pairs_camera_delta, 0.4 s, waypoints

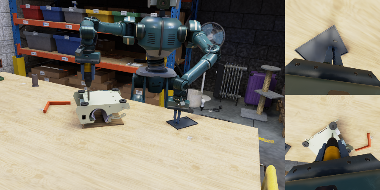R -261 -86 1132, -6 94 35, -100 -6 -2, 35. L 183 140 1276, -6 93 35, -98 -12 16, 6. Base. Camera 579, 6 -94 -35

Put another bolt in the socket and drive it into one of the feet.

R: position x=+0 y=+2 z=+1 rotation rx=-0.1 ry=+0.0 rz=+0.0 grip=-35 | L: position x=-1 y=+3 z=-4 grip=+15 | base forward=+0 left=+0 turn_left=+0.0
